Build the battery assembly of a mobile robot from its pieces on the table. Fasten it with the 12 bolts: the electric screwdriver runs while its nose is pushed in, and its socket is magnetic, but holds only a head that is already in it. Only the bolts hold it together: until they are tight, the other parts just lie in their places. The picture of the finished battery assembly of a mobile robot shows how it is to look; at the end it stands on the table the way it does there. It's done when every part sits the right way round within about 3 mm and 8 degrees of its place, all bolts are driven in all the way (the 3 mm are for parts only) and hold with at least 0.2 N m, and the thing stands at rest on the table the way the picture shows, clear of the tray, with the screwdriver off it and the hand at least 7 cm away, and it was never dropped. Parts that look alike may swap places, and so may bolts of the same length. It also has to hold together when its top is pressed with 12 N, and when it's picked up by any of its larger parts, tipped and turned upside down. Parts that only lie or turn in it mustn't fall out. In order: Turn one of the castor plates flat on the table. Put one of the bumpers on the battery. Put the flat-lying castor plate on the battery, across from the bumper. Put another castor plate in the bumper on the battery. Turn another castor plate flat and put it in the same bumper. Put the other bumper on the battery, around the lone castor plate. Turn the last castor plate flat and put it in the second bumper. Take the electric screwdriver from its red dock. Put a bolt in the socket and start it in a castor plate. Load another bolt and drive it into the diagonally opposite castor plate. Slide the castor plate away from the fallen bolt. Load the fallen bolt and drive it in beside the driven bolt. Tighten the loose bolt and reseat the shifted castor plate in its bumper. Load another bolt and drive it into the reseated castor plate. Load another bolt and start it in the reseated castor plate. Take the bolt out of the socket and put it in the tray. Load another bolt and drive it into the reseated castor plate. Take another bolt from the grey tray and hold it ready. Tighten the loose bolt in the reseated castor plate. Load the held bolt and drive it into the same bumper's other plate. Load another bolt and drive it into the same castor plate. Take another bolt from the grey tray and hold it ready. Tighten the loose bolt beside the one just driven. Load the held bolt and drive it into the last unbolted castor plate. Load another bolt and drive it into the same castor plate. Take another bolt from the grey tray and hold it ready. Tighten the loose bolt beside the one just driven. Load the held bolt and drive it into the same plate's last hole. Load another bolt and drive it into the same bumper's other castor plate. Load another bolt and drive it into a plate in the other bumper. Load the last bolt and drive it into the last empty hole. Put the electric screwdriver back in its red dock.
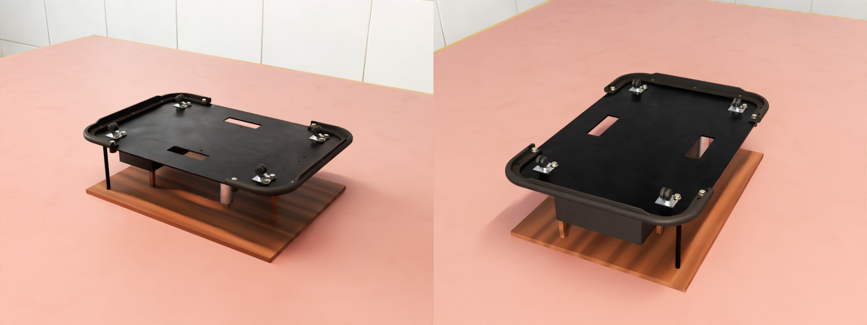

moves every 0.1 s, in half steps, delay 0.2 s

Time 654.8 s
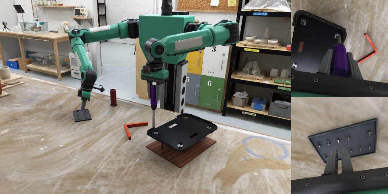C522 R405654573475597493528500404008e385558653 L510599487500600499417500555028e594533528

hold
hold
hold
hold
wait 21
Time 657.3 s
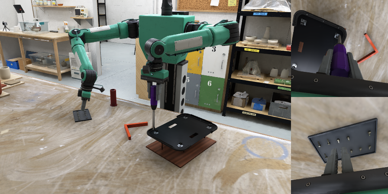C522 R405655573475597493528500404008e385558653 L510599487500600499417500555028e594533528

hold
hold
hold
hold
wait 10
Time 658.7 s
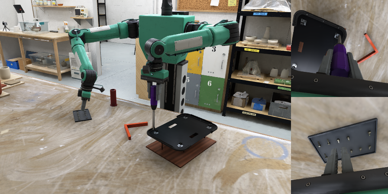C522 R405655573475597493528500404008e385558653 L510599487500600499417500555028e594533528

hold
hold
hold
hold
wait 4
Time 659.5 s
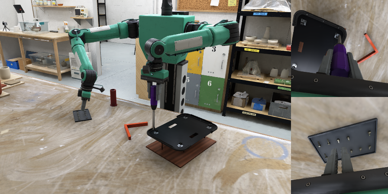C522 R405655573475597493528500404008e385558653 L510599487500600499417500555028e594533528

hold
hold
hold
hold
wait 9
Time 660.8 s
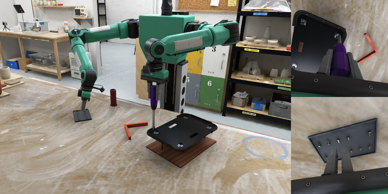C522 R405655573475597493528500404008e385558653 L510599487500600499417500555028e594533528

hold
hold
hold
hold
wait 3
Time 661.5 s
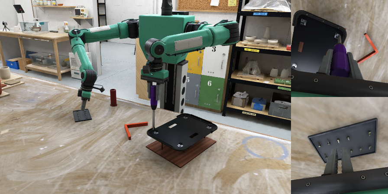C522 R405654573475597493528500404008e385558653 L510599487500600499417500555028e594533528

hold
hold
hold
hold
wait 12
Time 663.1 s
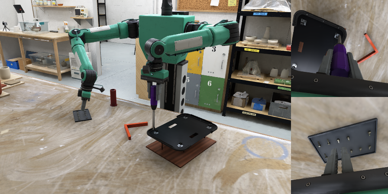C522 R405654573475597493528500404008e385558653 L510599487500600499417500555028e594533528

hold
hold
hold
hold
hold
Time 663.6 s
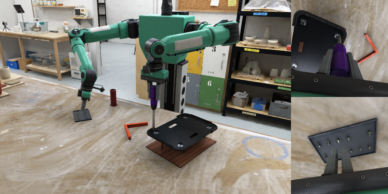C522 R405655573475597493528500404008e385558653 L510599487500600499417500555028e594533528

hold
hold
hold
hold
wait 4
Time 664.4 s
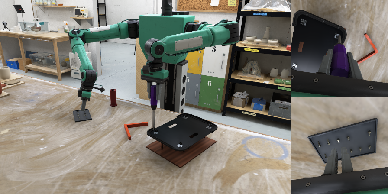C522 R405655573475597493528500404008e385558653 L510599487500600499417500555028e594533528

R502502501 L502500504
R502506501499498502500 L502502504
R503512502 L504506505
R503518502500498500500 L504510505
R500520503 L504512505
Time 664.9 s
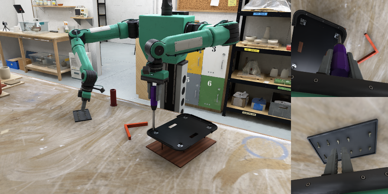C522 R405656573475596493529500404008e385559653 L510600488500600499417500555028e594533528

R500516503 L502508504
R502510501 L502504504
R502506501
R502502501 L500500503
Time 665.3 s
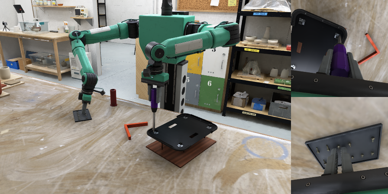C522 R405660573475597493529500404008e386561652 L511602488500600499417500555028e594535528

R502500501
L502500501
R500500503498500499497
L502498504
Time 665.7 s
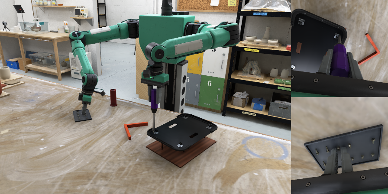C522 R405661573475597493529500404008e386561651 L510603488500600499417500555028e594535528

L500498507
R500500500500500500497 L499498504
hold
L503498500
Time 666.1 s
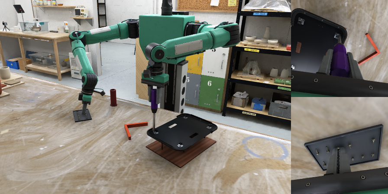C522 R405661573476597492529499404002e386562652 L511603489500600499417501555028e594535528

R500500503500500500506
L500498503
L498498506
L499498504
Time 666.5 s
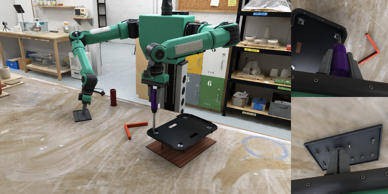C522 R405661573476597492529499404002e386562652 L511603488500600500417500555028e595535528

L500498500
hold
hold
hold
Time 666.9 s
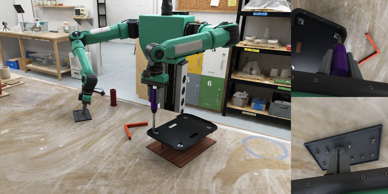C522 R405661573476597492529499404002e386562652 L510603488500600500417500555028e594535528

hold
hold
hold
hold
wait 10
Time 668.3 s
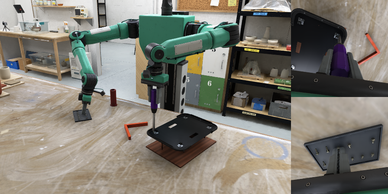C522 R405661573476597492529499404002e386562652 L510603488500600500417500555028e594535528

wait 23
R502498501
R502494501 L502496501
R503484500 L502494501
R504476498 L503494500
R511468496501502496500
R523462489503504490500 L502496501
R541460481505506484500
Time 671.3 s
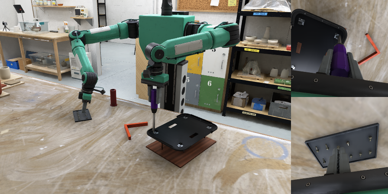C522 R406657572476597492529500404002e385560652 L511603488500600499417500555028e594535528

R559466474505510479500 L499498504
R574472468506512472500 L502498504
R585478459506514465500
R593484452507516460500
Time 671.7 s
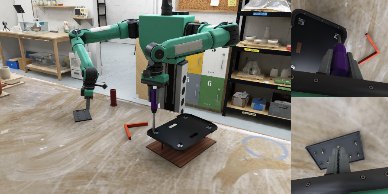C522 R416650567489599497523499403002e386558649 L510603488500600499417500555028e594535528

R595488449507516458500e532528449 L499496504
R601488448505516456500
R606482444504518458500 L500496503
R608478445501518458500 L503496500
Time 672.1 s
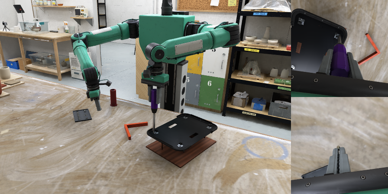C522 R436647556519598502511500401002e392563639 L510603488500600499417500555028e594535528

R609472446499518457500 L504494498
R606470447498518459500 L502496501
R603470445497518458500 L498496506
R600470442495516456500 L498498506
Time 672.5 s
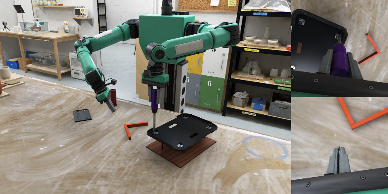C522 R460642544549587499498500400002e400571631 L511603488500600500417500555028e595535528

R596470441494518458500 L499498502
R593472445493518460500 L500498500
R588476448493516462500e549546477 L500498503
R574480458494514468500
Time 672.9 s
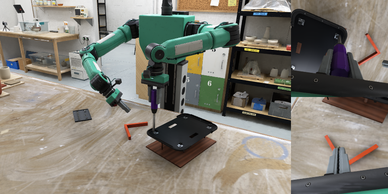C522 R482635531573567489485500401002e409581625 L511604488500600500417500555028e594535528

R561484465493512475500
R542490477494508481500
R525492486497506488500
R511496496
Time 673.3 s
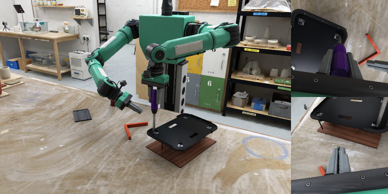C522 R497632522584549479476500403002e418590621 L511604488500600500417500555028e594535528

R503496500498500499500
R500496503498500499500 L499496504
hold
hold
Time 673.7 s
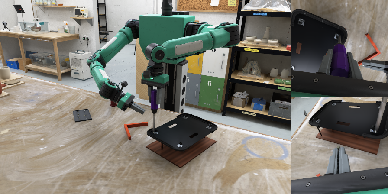C522 R499631520586546477474500403002e421593620 L511604488500600500417500555028e594535528

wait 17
L498498503
L496502502
L499504502
L502504501
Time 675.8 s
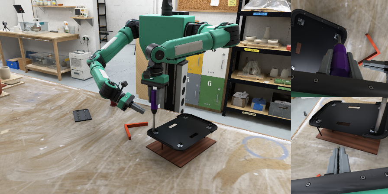C522 R499631520586545477474500403002e421593620 L510604488500600500417500555028e594536528

L502506501
L502508501
L503508502
hold
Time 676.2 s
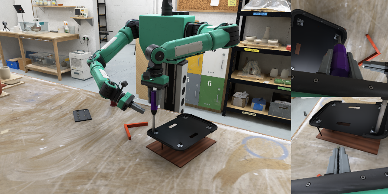C522 R499631520586545477474500403002e421593620 L510605488500600500417500555028e594536528

L501506506
L499506504
L499506502
L501506498
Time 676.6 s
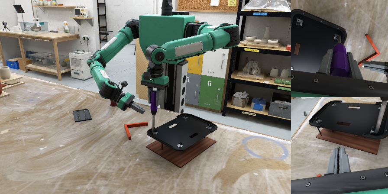C522 R499631520586545477474500403002e421593620 L510605488499600500417499555028e594536528

hold
L504506501
L505506504
hold
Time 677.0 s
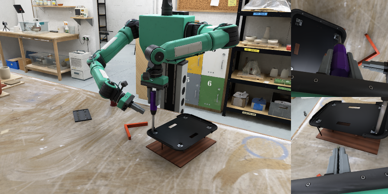C522 R499631520586545477474500403002e421593620 L510605488499600501417499555028e593537528

L504506501
hold
hold
hold
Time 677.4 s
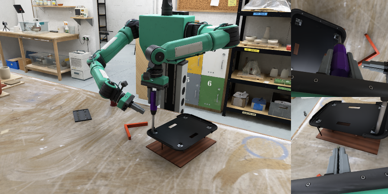C522 R499631520586545477474500403002e421593620 L510606488499600500417499555029e594537528

hold
L504506501
hold
hold
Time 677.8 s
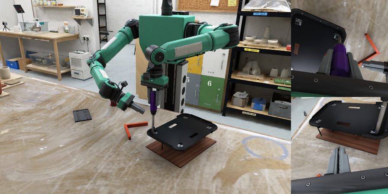C522 R499631520586545477474500403002e421593620 L510606488499600501417499555029e594537528

hold
L504504501
L504500501
L504496501
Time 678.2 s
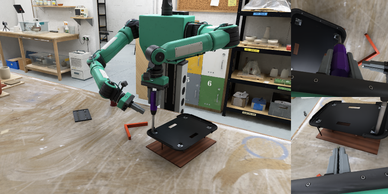C522 R499631520586545477474500403002e421593620 L510606488499600500417499555029e594537528

hold
hold
R500498503
hold
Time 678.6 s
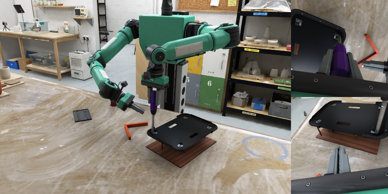C522 R499631520586545477474500403002e421593620 L510605488498600500417498555028e595537528

hold
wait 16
L502498504
L498496506
L498494506
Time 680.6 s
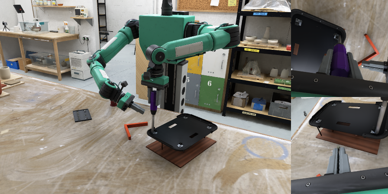C522 R499631520586545477474500403002e421593620 L510605488498600500417498555028e595537528

L498490506
L499488504
L499484504
L499484502
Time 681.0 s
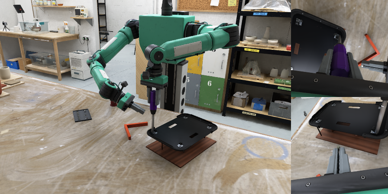C522 R499631520586545477474500403002e421593620 L510605488500600499417500555028e594536528

L499486502
L498488503
L499486504
L499484504
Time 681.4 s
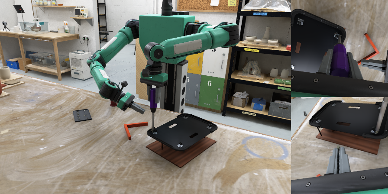C522 R499631520586545477474500403002e421593620 L510603488500600500417500555028e593535528

L499484504
L499484504
L500484503
L500484503
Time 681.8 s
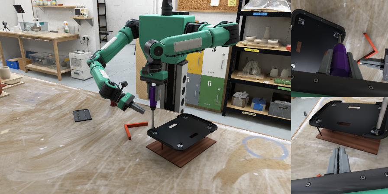C522 R499631520586545477474500403002e421593620 L509600489500600500417500555028e594534528

L500484503
L500484503
L499486502
L499490502
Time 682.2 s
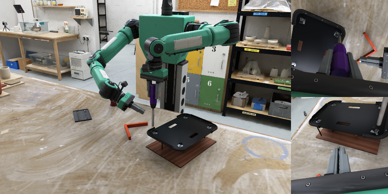C522 R499631520586545477474500403002e421593620 L509597489500600500417500555028e594533528

hold
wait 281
L500494507500496500500
L499492512500492500500
L496488519500486500500
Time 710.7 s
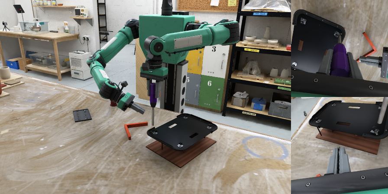C522 R499631520586545477474500403002e421593620 L509596488500600500417500555028e594533528

L493486527500476500500
L488484536500466500500e492486501
L485482544500458500500
L480478555500450500500
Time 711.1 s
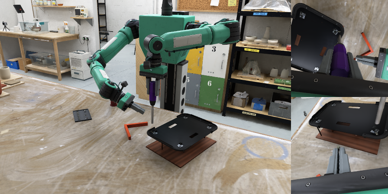C522 R499631520586545477474500403002e421593620 L509595492500600500411500545028e594532528

L479478562500444500500
L478476566500440500500
L480474565500440500500
L482476561501444498500
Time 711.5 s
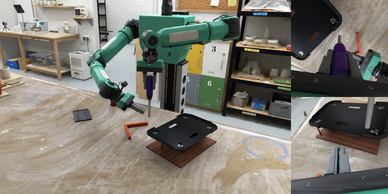C522 R499631520586545477474500403002e421593620 L505592502500600500401500510028e594528529

L484478555501450498500e484476505
L485482546500458500500
L487484538500464500500
L491488528500474500500
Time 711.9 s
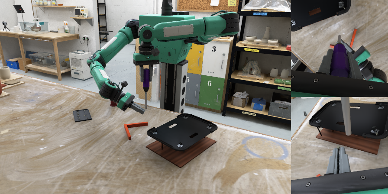C522 R499631520586545477474500403002e421593620 L501587515500600500405500469028e592523530

L494492518500486500500
L497496510500492500500
L498496506
hold
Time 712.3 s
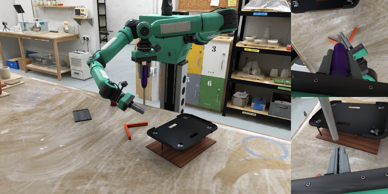C522 R499631520586545477474500403002e421593620 L499585521500600500413500450028e591520531

hold
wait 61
L500500503
L502504501
L503510500
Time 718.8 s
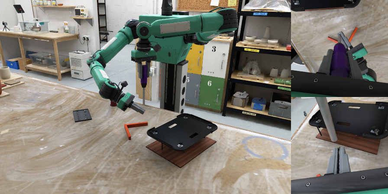C522 R499631520586545477474500403002e421593620 L498585521500600500414500449028e590520531

L506514499
L504516501
L503518502
L500512503
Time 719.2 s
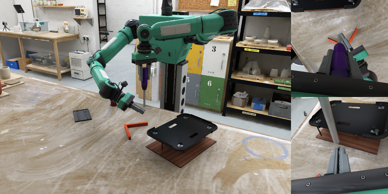C522 R499631520586545477474500403002e421593620 L499589520500600500414500449028e591521530

L500506503
L500502503
L500500503
L500500503500508500500
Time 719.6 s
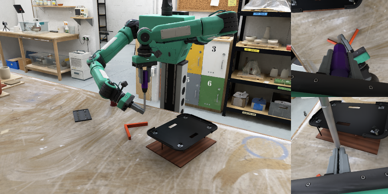C522 R499631520586545477474500403002e421593620 L499592520500600500414500449028e591523530

L500500503500522500500
L500498503500530500500
L498498503500532500500
L498498503500532500500
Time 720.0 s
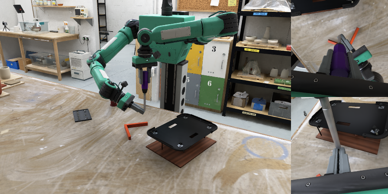C522 R499632520586545477474500403002e421593620 L499592520500600500409500459028e591524530

L499498502499532502500
L500498503499532502500
L502498504499532502500
L502498504499532502500e498500499
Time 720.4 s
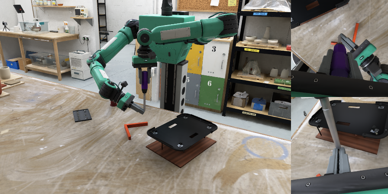C522 R499632520586545477474500403002e421593620 L499592520500600500402500482028e591525529

L499496504500532500500
L499496504500532500500
R500498503500500500490 L500498503500532500500
L502496501500532500500
